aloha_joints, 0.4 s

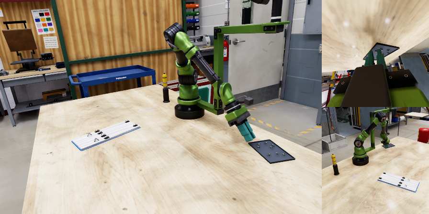R joints -39 39 52 128 68 -15 84, -8 437 38, -19 54 -82, -95 -33 0, 12. Camera 621 1013 473, -38 -86 -33, -90 43 -8
[-0.674, 0.673, 0.916, 2.233, 1.185, -0.257, 1.459, 0.13]

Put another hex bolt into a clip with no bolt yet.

[-0.671, 0.688, 0.921, 2.231, 1.171, -0.269, 1.468, 0.13]
